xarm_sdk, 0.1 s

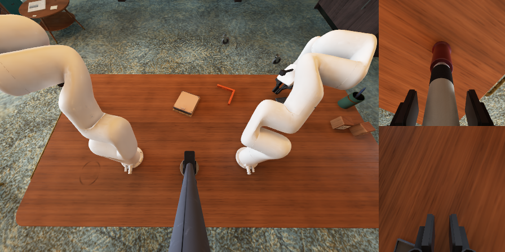R 471 -556 106, -44 48 -76, 89 37 -28, 16. L 437 674 197, 0 0 -100, -53 85 0, 52. Camera -100 0 786, 42 0 -91, 0 -100 0
right.set_servo_cartesian([471.1, -556.3, 106.4, -160.0, -35.9, 100.4])
right.set_gripper_position(150)
left.set_servo_cartesian([437.2, 674.1, 197.4, -179.9, 0.1, -147.9])
left.set_gripper_position(492)

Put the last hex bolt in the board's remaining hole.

right.set_servo_cartesian([465.7, -593.2, 100.2, -168.6, -41.5, 115.7])
left.set_servo_cartesian([437.1, 674.2, 197.5, -179.9, 0.1, -147.9])
left.set_gripper_position(487)
